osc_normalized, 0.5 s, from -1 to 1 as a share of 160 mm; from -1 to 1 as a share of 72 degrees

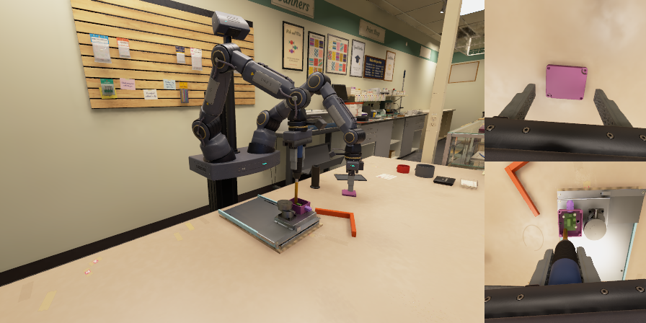R 521 -99 963, 0 1 -100, 11 -99 -1, 32. L 539 259 803, 0 0 -100, -48 88 0, 85. Base. Camera 997 -693 1163, -78 58 -24, 60 80 -4

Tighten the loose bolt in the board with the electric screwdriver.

[-0.001, -0.001, -0.012, 0.000, 0.000, 0.000, 0.60, 0.000, 0.000, 0.000, 0.000, 0.000, 0.000, -0.54, 0.000, 0.000, 0.000]
